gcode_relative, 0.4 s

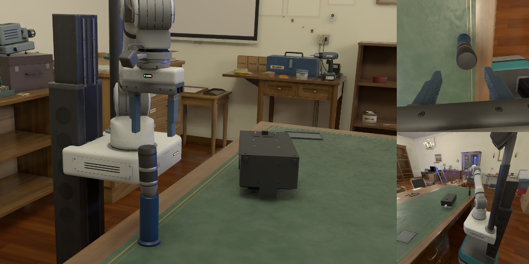R 387 -555 240, 0 1 -100, -100 1 0, 66. Base. Camera 771 -1409 461, -31 92 -24, 94 33 3

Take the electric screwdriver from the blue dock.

G91 G1 X-2.8 Y-10.2 Z-4.2
